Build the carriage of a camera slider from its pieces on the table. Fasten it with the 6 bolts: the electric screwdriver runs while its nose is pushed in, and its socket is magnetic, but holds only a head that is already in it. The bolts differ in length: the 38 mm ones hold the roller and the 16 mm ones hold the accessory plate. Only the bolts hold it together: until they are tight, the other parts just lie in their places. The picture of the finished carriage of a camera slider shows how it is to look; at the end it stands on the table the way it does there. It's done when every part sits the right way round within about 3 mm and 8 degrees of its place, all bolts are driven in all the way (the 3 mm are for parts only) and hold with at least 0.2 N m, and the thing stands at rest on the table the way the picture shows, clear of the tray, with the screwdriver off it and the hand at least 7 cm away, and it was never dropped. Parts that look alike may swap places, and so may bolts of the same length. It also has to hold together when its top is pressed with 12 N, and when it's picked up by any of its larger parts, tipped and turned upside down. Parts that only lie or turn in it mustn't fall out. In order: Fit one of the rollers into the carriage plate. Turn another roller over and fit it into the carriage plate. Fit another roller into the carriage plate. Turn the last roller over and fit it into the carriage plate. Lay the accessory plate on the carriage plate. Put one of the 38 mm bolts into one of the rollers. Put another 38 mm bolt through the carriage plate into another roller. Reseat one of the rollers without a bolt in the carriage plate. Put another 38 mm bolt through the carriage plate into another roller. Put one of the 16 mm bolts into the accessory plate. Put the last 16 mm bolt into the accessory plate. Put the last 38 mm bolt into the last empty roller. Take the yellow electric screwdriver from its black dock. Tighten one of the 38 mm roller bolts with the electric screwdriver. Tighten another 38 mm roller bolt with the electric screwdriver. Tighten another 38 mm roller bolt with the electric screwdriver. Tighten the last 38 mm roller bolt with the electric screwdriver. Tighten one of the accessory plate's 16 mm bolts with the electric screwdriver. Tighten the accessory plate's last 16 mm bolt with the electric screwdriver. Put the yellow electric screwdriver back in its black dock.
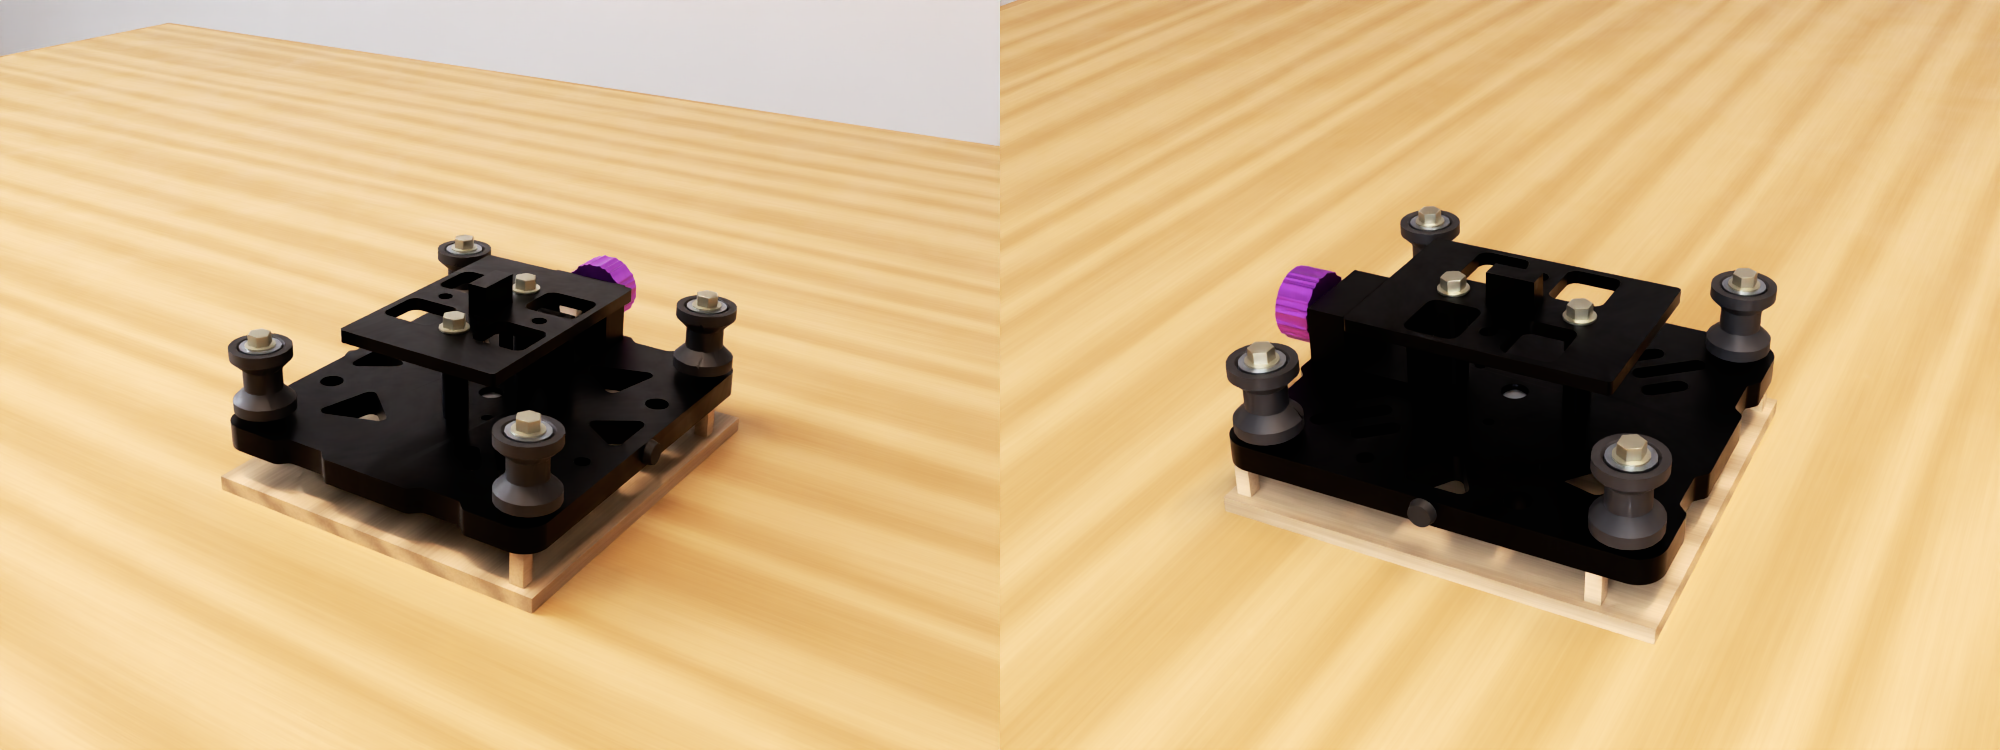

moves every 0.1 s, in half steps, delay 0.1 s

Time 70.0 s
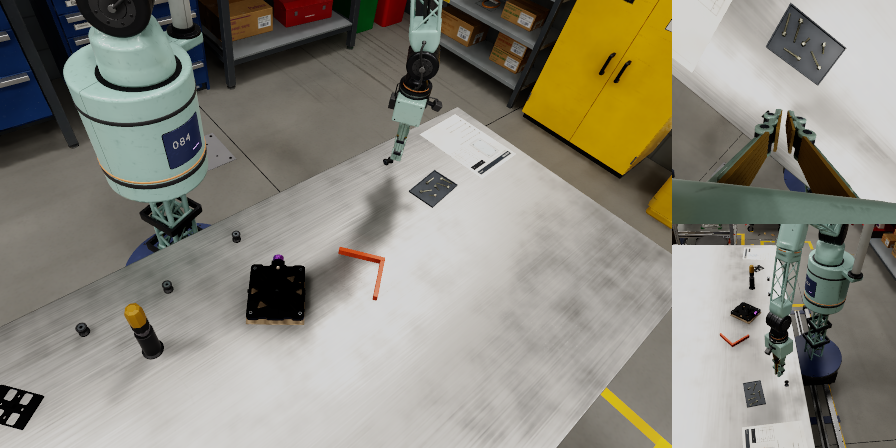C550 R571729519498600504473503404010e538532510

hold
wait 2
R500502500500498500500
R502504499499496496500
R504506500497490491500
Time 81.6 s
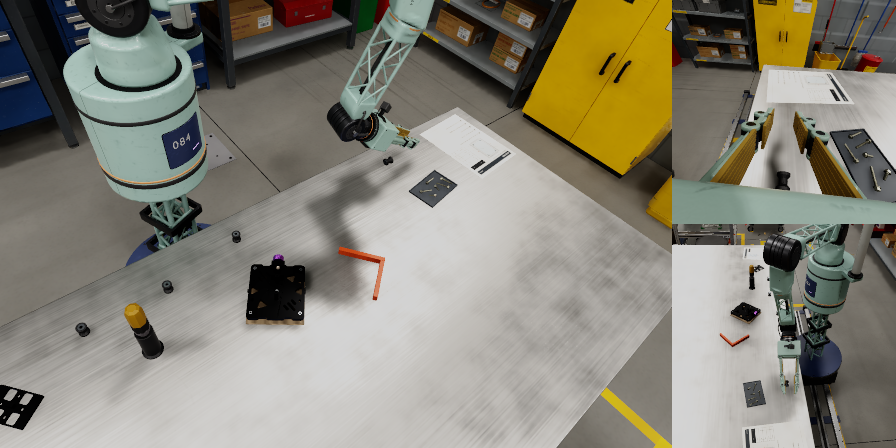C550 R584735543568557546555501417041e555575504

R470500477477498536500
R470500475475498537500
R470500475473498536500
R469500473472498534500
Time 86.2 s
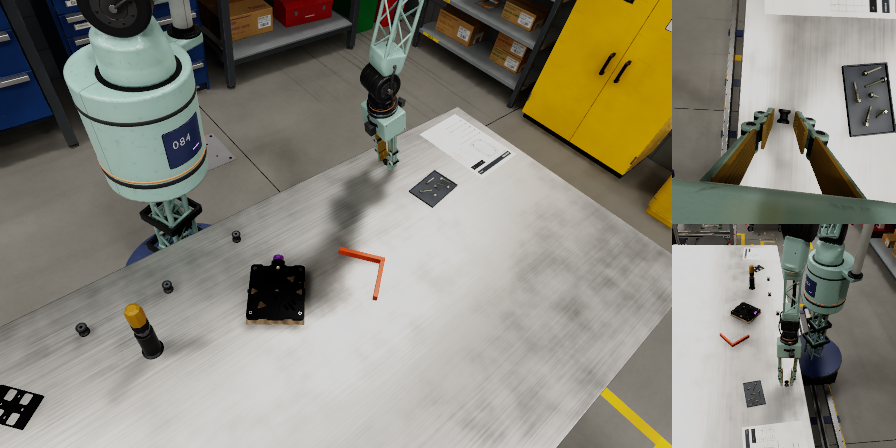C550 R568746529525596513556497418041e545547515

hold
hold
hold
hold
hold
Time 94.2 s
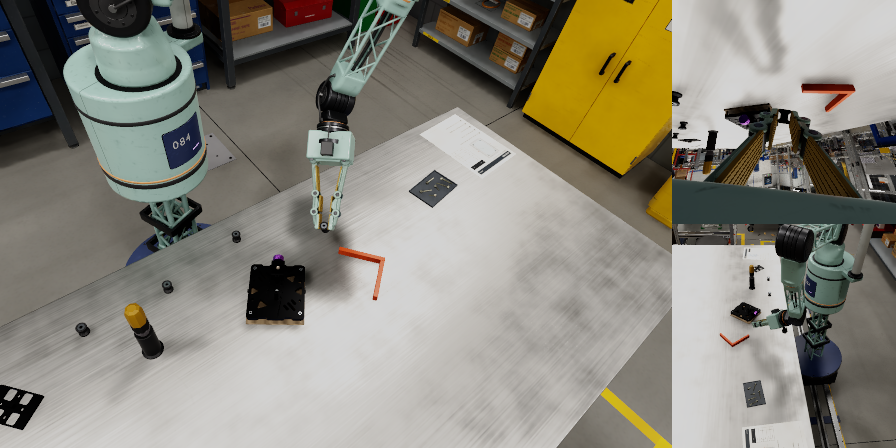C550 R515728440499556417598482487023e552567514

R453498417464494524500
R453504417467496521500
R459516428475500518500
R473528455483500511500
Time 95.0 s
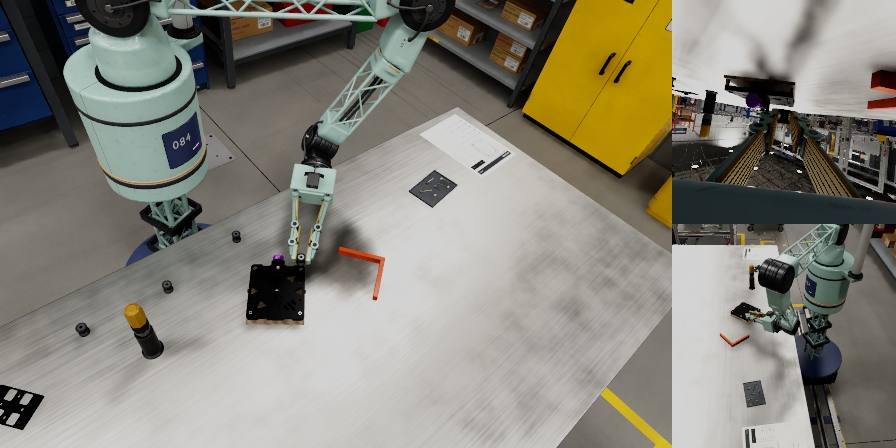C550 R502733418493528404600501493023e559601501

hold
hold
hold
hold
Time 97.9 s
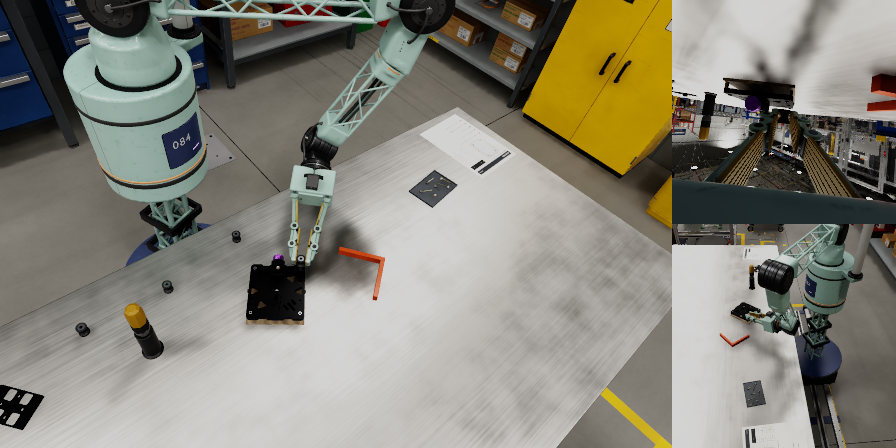C550 R502734418493529405600501493023e559602500

R499510496
R499510496
R499510496
R498506501
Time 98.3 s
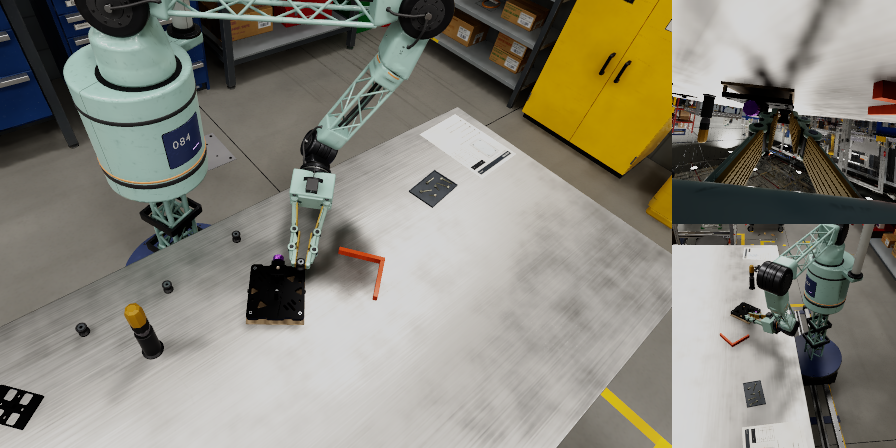C550 R502737417493529405600501493023e559605499

R498506501
R500506500
R500508500
R500500500
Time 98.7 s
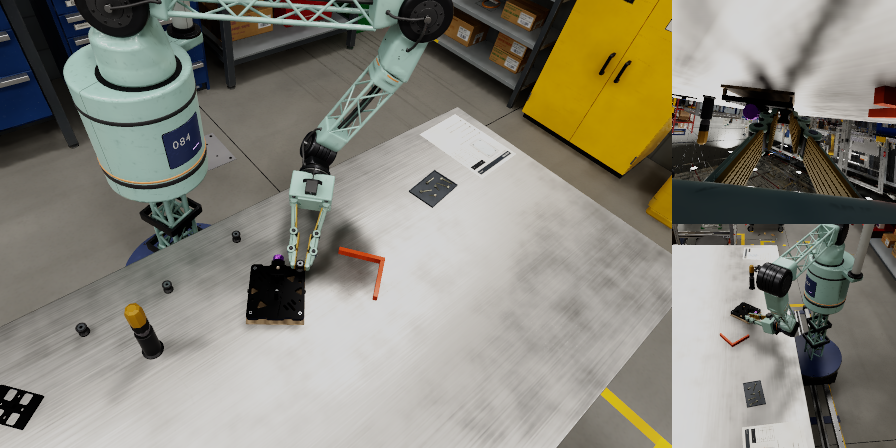C550 R501738417493529404600501493023e559606499

hold
hold
hold
hold
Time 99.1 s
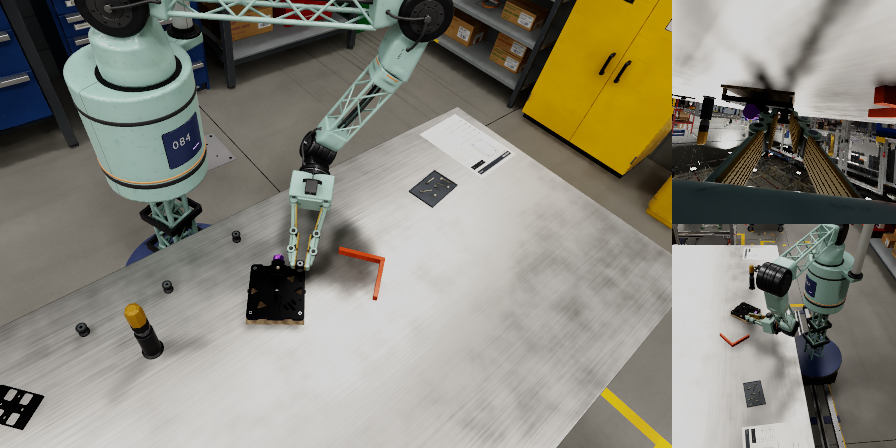C550 R501738417493530405600501493023e559606499

hold
hold
hold
hold
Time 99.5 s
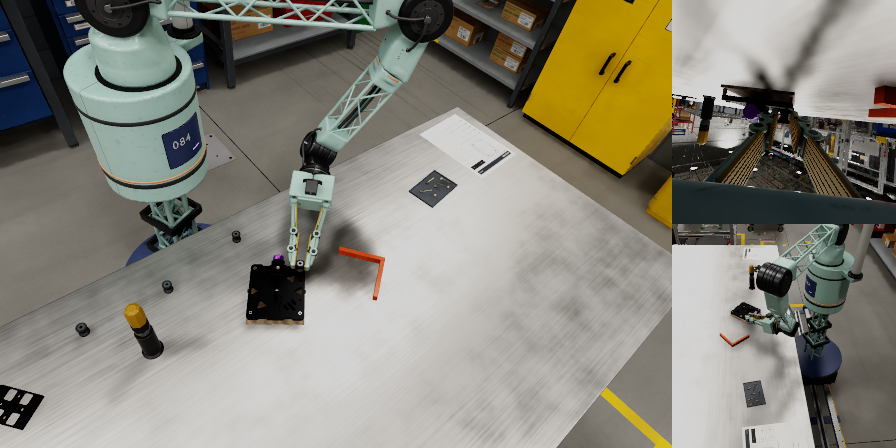C550 R501738417493529405600501493023e559606499

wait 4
R501500502
hold
R503500501
hold
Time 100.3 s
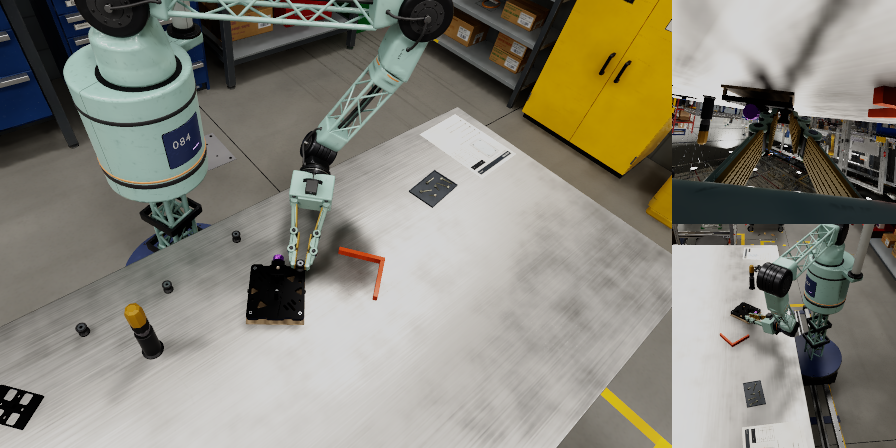C550 R501738417493529405600501493023e559606499

hold
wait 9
R500502500
hold
hold
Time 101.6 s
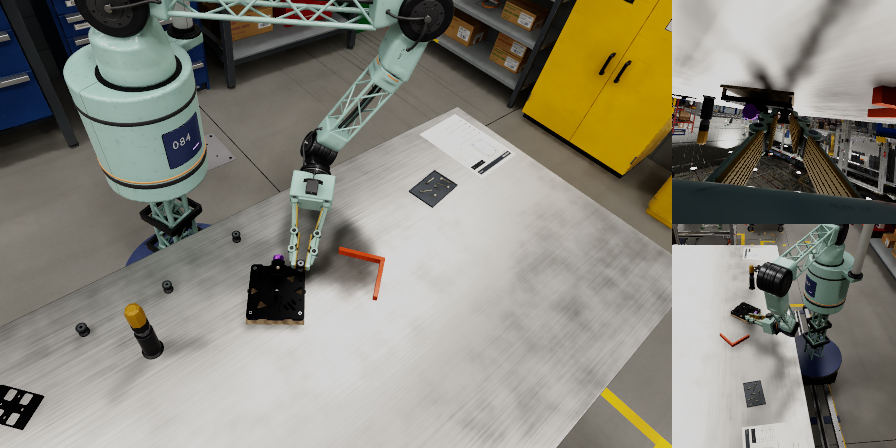C550 R502738417493529405600501493023e559606499

hold
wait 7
R500502500502500499514
R500502500502500499513
hold
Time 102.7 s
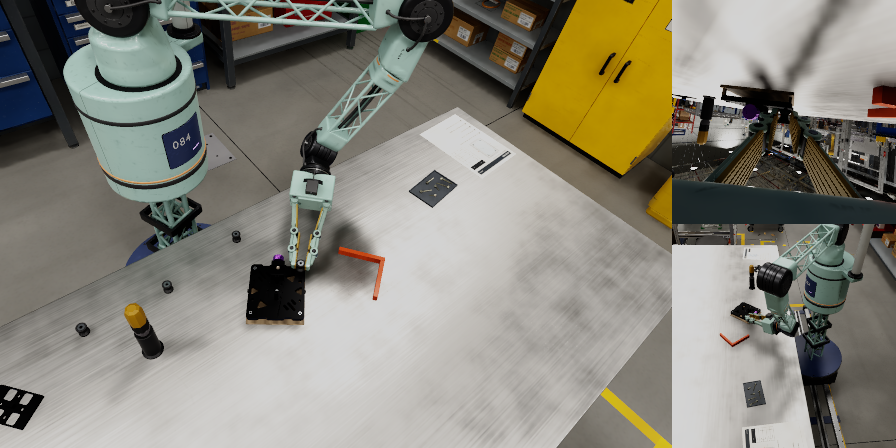C550 R502738417493529405600501493023e559606499

hold
hold
R500494506
R501486515
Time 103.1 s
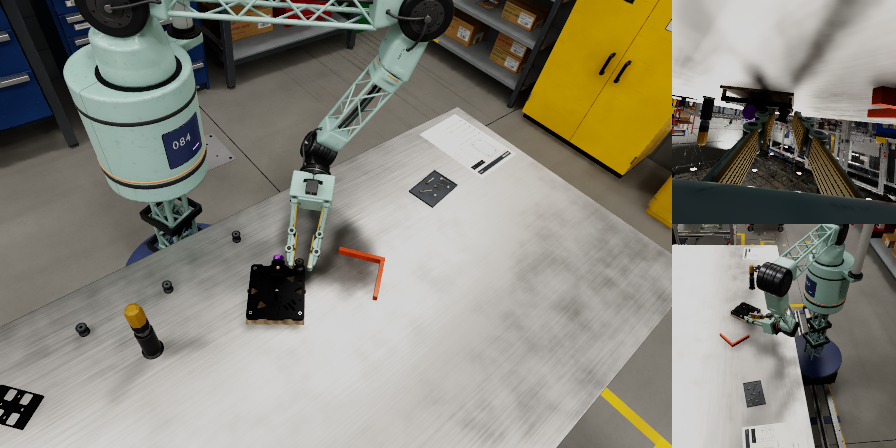C550 R502738417493530405600501493037e559606499

R501476527
R504470535
R505474530
hold
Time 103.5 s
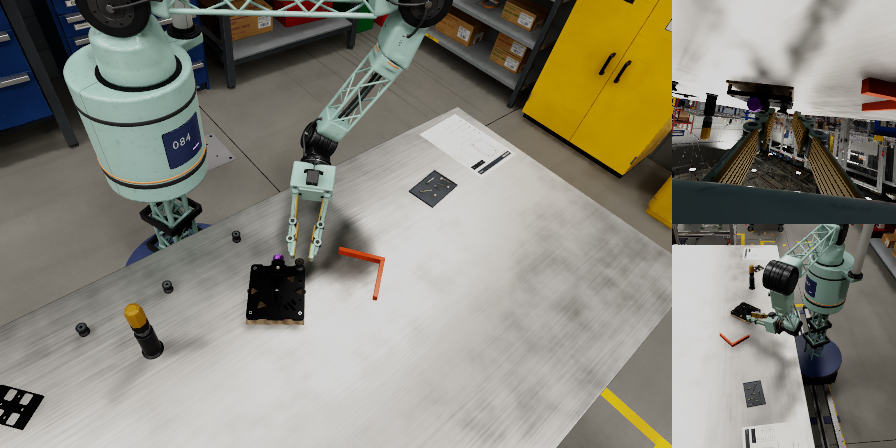C550 R502733423494530405600501494037e558601506

hold
hold
hold
hold
hold
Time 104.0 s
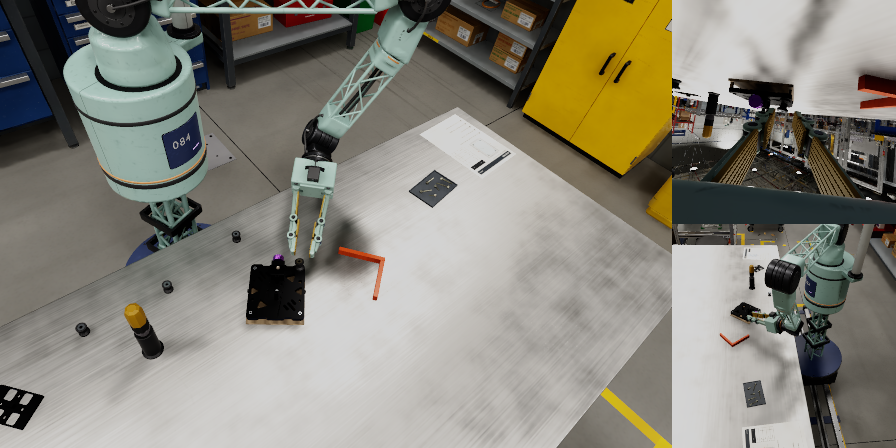C550 R502732423493530405600501493037e558599508

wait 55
R500490500
R499472498500500500508
R499462479504500500500
R496464455510500498500
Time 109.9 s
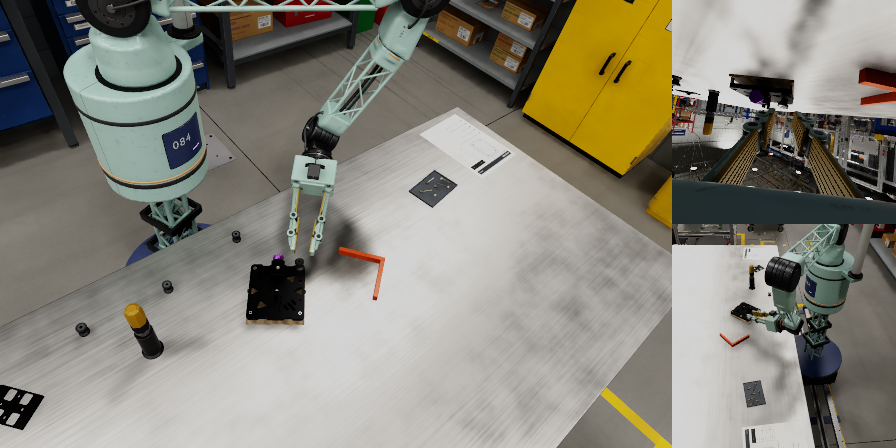C550 R502729423493530405600501493037e558597508

R497486452512500498500
R499516473
R500528496
hold
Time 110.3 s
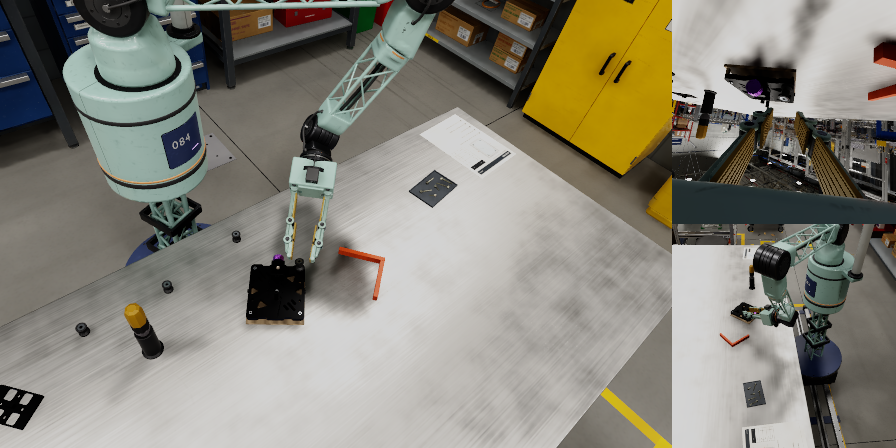C550 R502728416493536407600500493045e558588494

hold
hold
hold
hold
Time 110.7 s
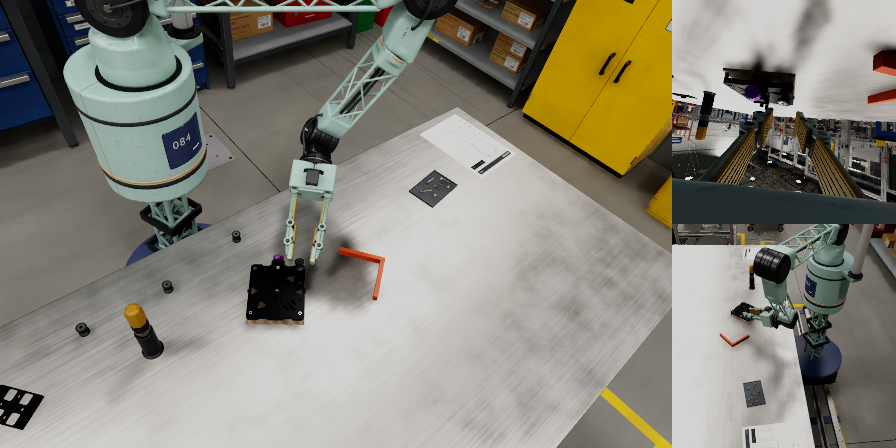C550 R502729416494535407600500493045e558591495

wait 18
R500502500
R501504502
R500508504
R498510505
R498510505
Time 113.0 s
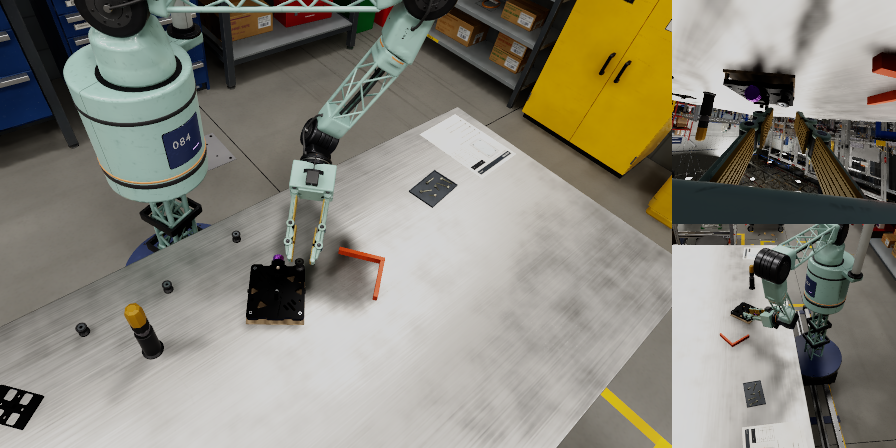C550 R502730416494536407600500493045e558592496

R497510503
R499510503
R500512500
R500512500
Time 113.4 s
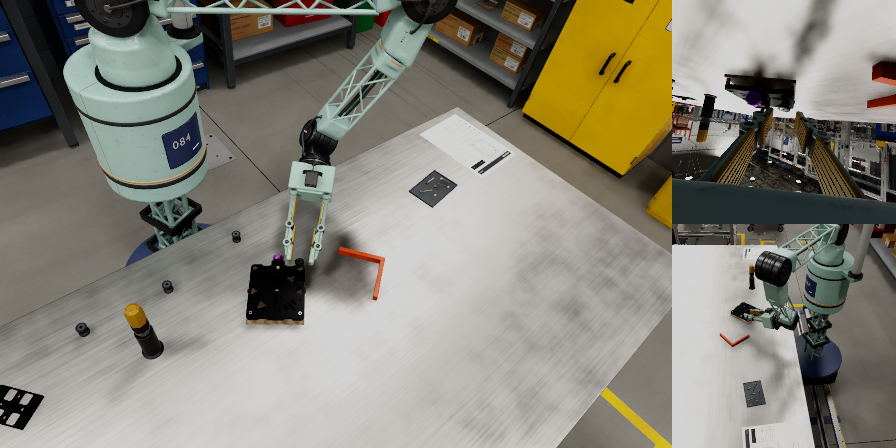C550 R501732417494535407600500493045e559595497

R500512500
R500510500
R500510500
R498510501
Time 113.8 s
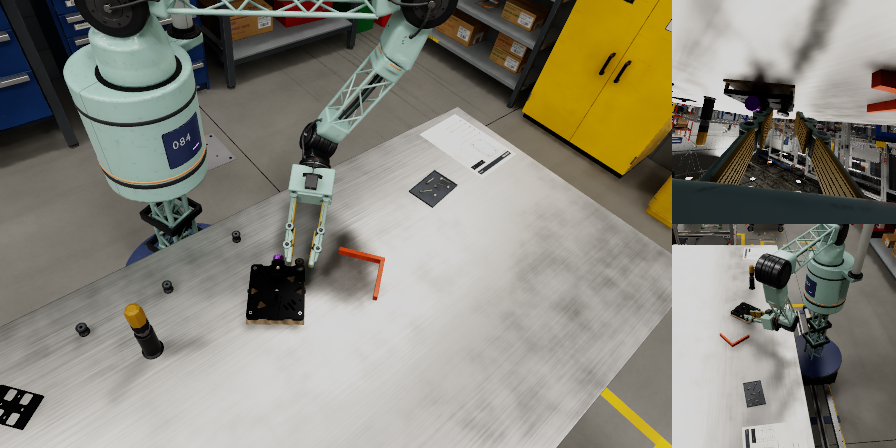C550 R501734417493535407600500493045e559597497

R498510501
R498510501
R500510500
R500510500
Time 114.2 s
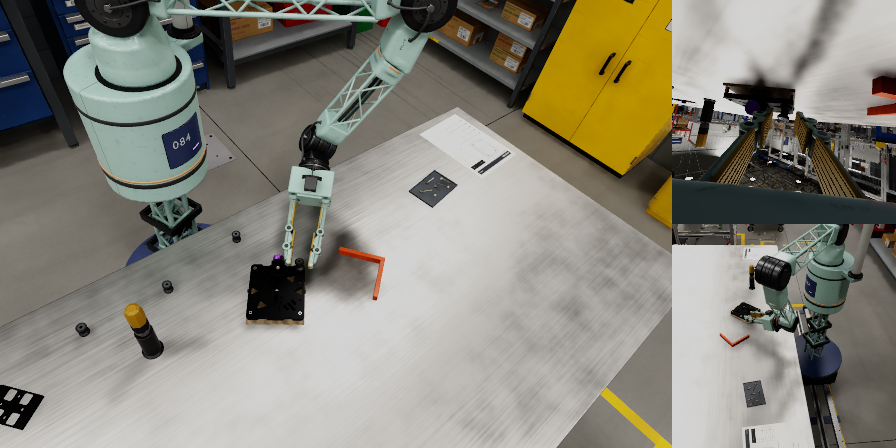C550 R501736417493535407600500493045e559599497

hold
hold
hold
hold
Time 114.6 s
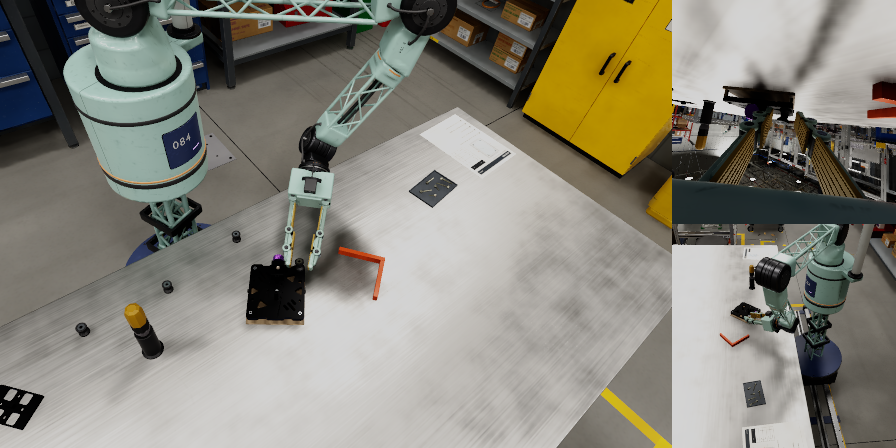C550 R501738417494535407600500493045e559601497

hold
R500500500500500500466
hold
hold
hold
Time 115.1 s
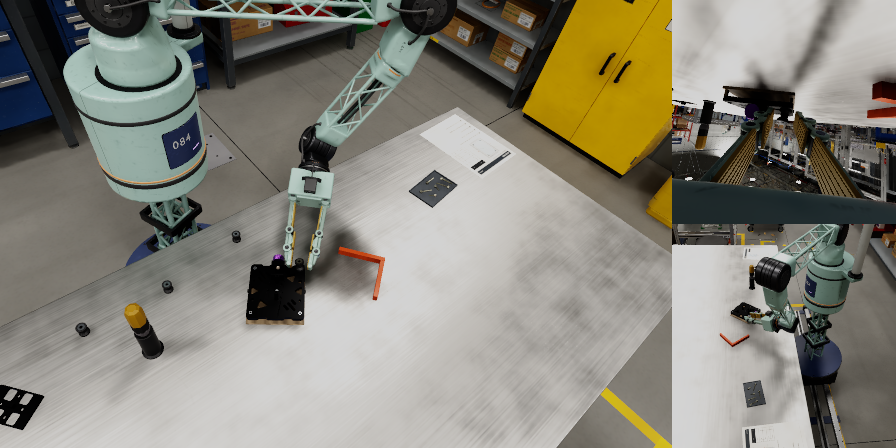C550 R501738417494535407600500493034e559601497

hold
hold
R500498500
R500488500
R502478499
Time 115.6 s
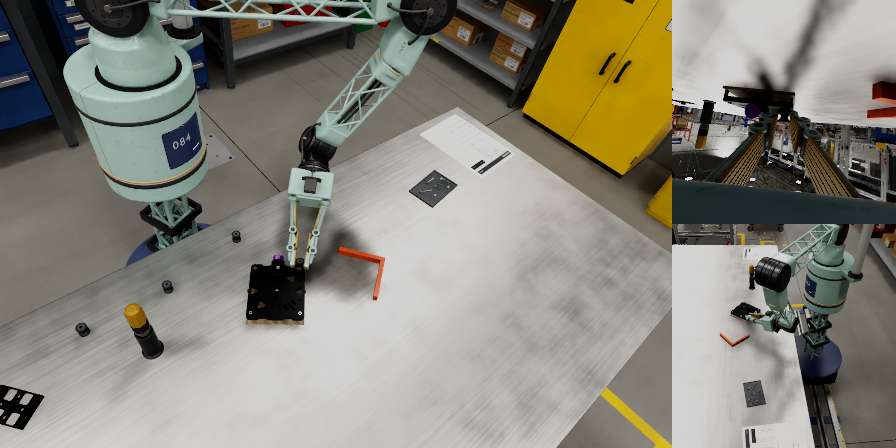C550 R501738417494535407600500493023e559601497

R502462499
R502456499
R500466500
hold
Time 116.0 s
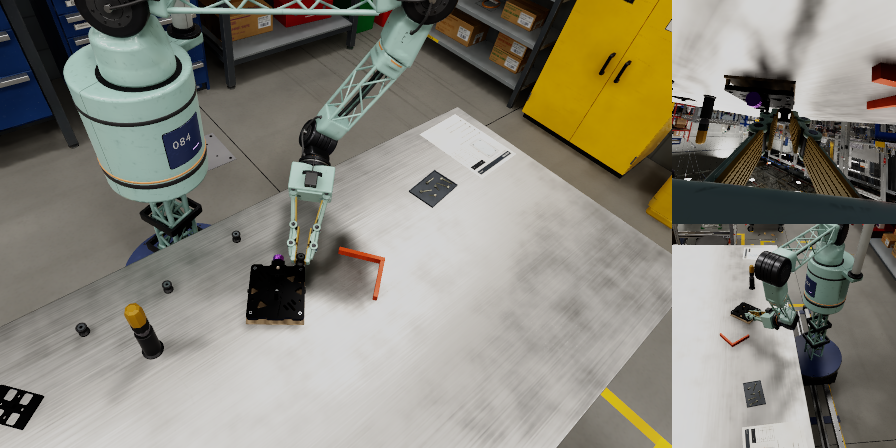C550 R501731417494536407600500494023e558593496

R500500500
hold
hold
hold
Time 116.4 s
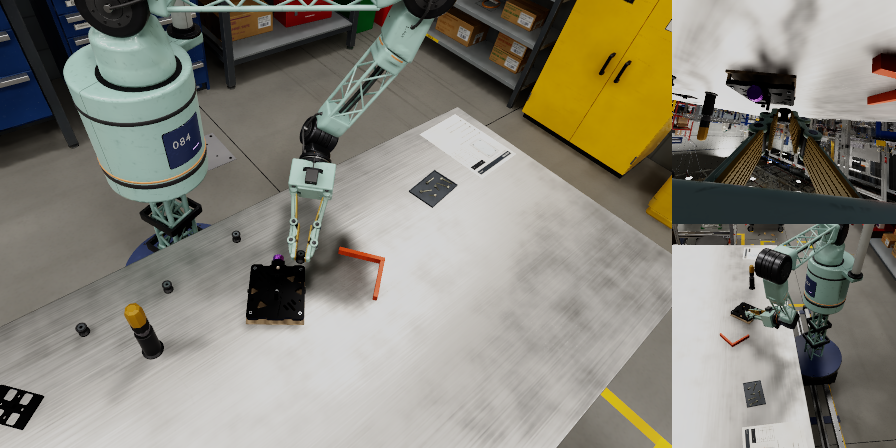C550 R501729417493535407600500493023e558592497

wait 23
R500498500
R500490500
R501480502
R507488525500496500500
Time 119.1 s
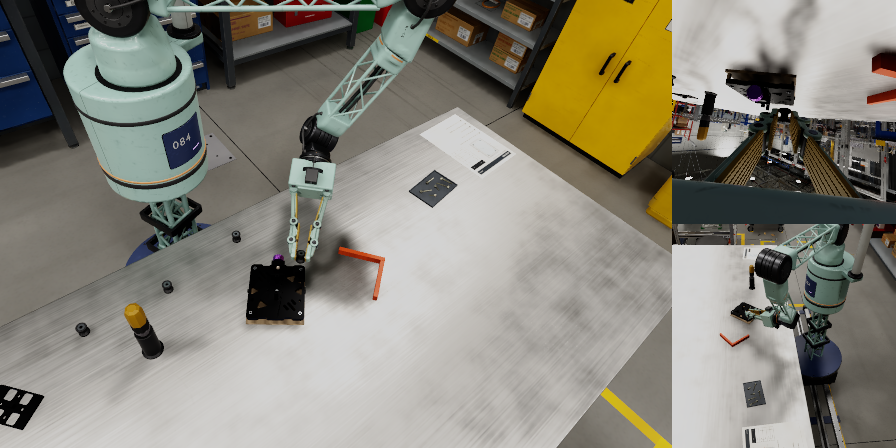C550 R501728417494535407600500493023e558591497

R516506554501492502500
R521528573498492501500
R521542575498494501500
R520550565500494500500
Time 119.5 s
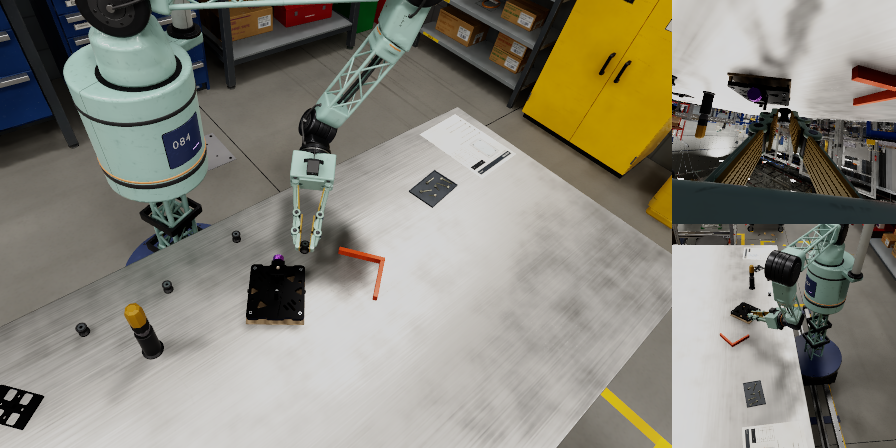C550 R504729426498536407600501498023e557592510

R517554553502494499500
R511546530
R505534513
R503518501
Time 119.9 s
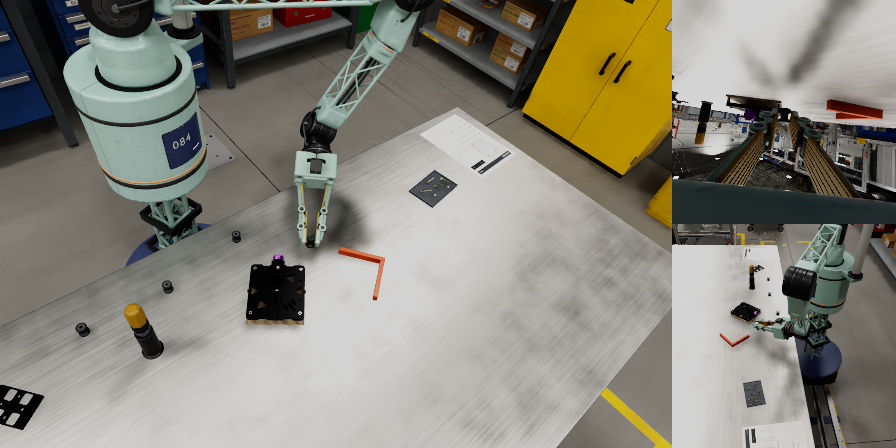C550 R507739437501534406600500501023e555603527

R500508500
hold
hold
hold
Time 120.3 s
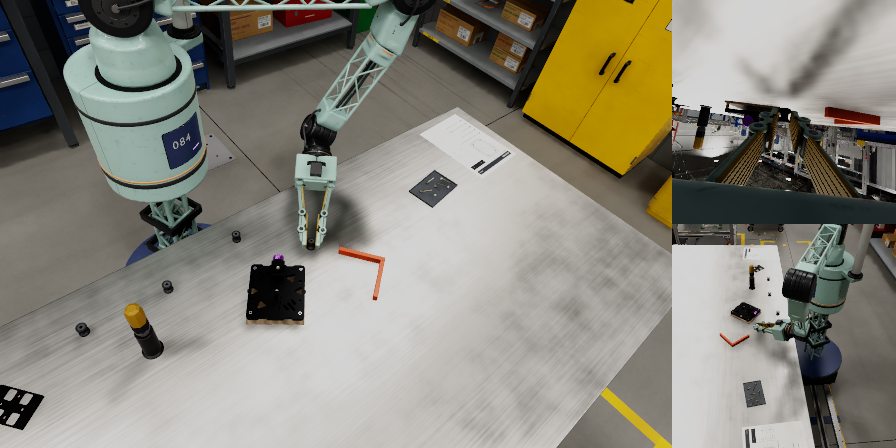C550 R508742438501535406600500501023e555604526

hold
hold
R500504500
R500508500
R501510502
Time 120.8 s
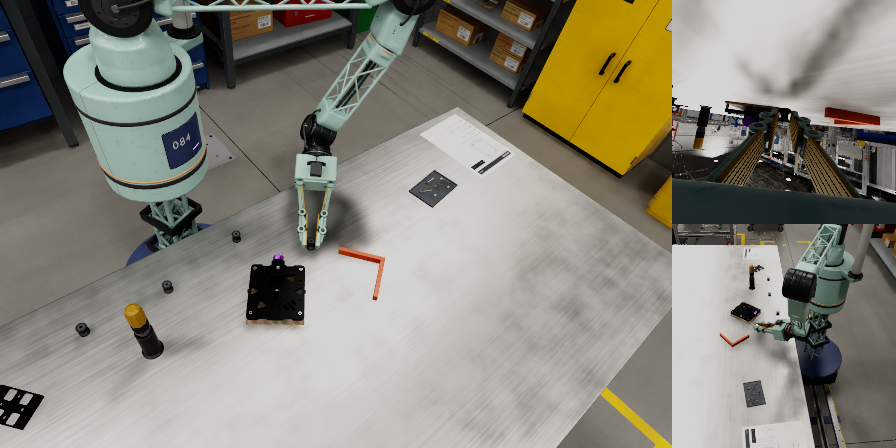C550 R508742438501535406600500501023e555604526

R501510502
R501510502
R502510499
R502508499
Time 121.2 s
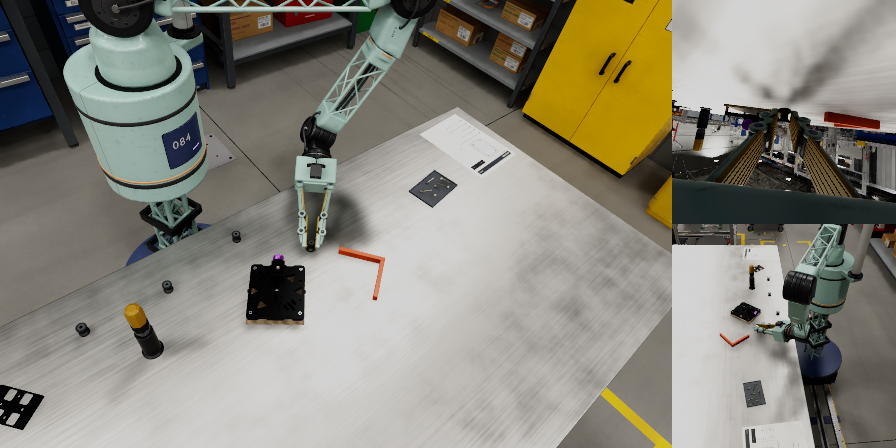C550 R508744438501535406600500501023e555606527

R500508500
R500508500502498499500
R498508501
R500500500500500500500
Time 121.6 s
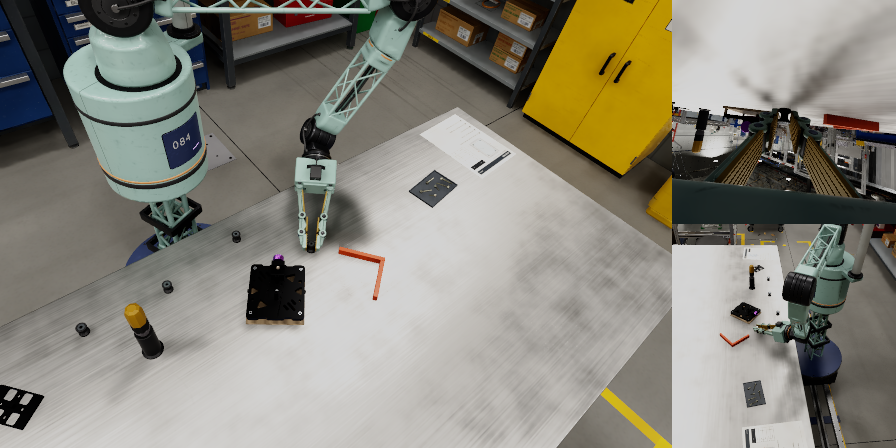C550 R508745438502535406600500502023e555608527

hold
hold
hold
hold
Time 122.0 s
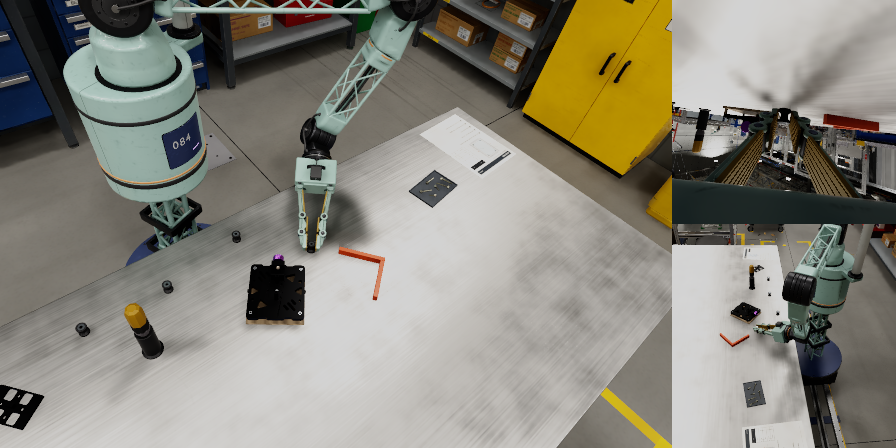C550 R508745438502535406600500502023e555608527

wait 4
R500500500501500502517
hold
hold
hold
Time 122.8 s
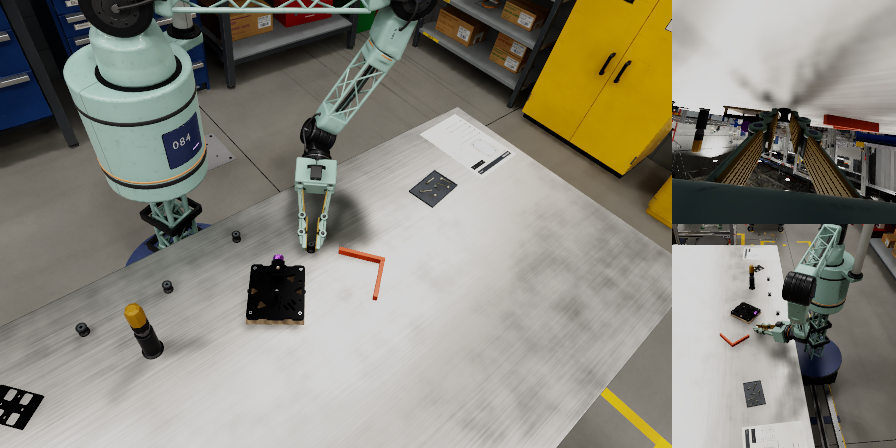C550 R508745438501535406600501502032e555607527

hold
hold
R500494500
R500484500
R502472499
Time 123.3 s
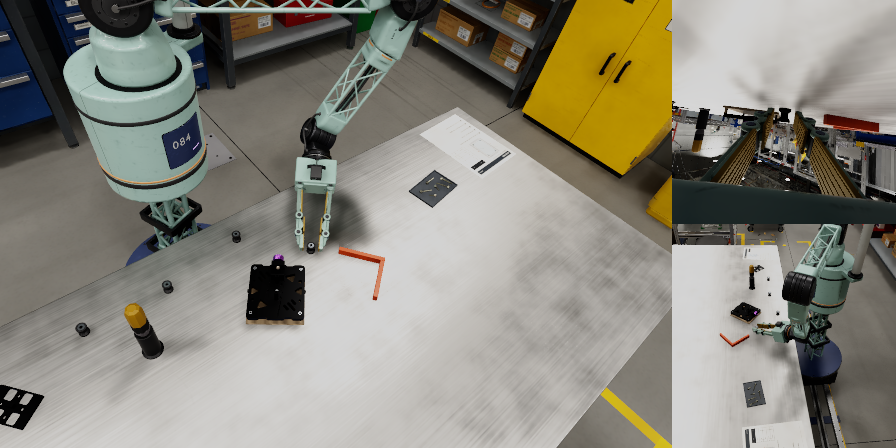C550 R508745438501535406600501502041e555607527

R502460499
R500464500
R498480501
hold
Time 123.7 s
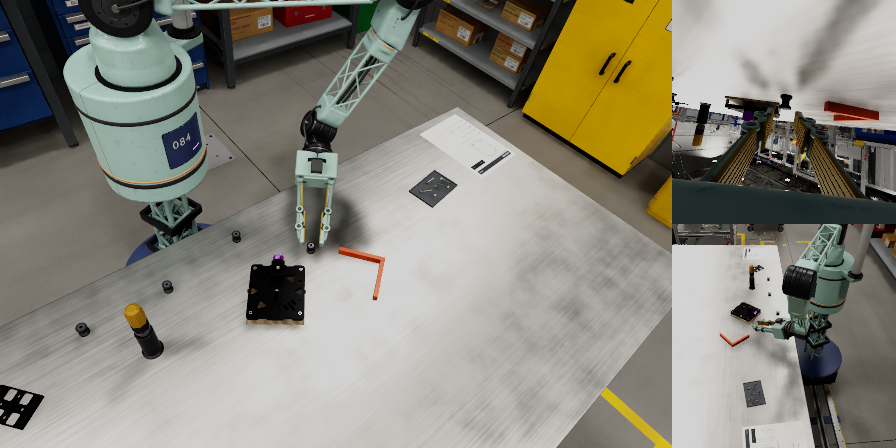C550 R508738438502536407600501502041e555599526

hold
hold
hold
hold
